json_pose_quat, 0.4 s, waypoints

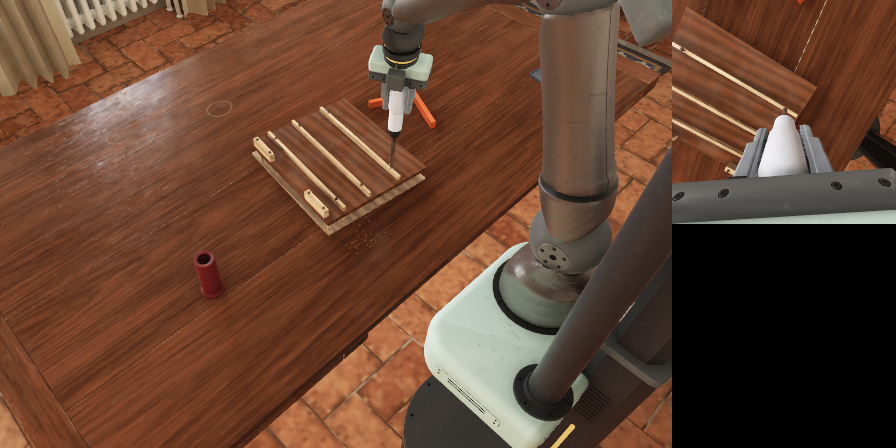R 473 -83 228, 6 -10 -99, -87 -50 0, 34. Base. Camera -118 625 963, 47 -43 -77, -68 -74 0
{"arm": {"position": [0.473, -0.083, 0.228], "rotation": [0.027, 0.863, -0.501, 0.050], "gripper": 0.034}, "base": [0.000, 0.000, 0.000]}

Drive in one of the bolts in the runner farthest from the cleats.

{"arm": {"position": [0.473, -0.083, 0.225], "rotation": [0.027, 0.863, -0.501, 0.049], "gripper": 0.024}}
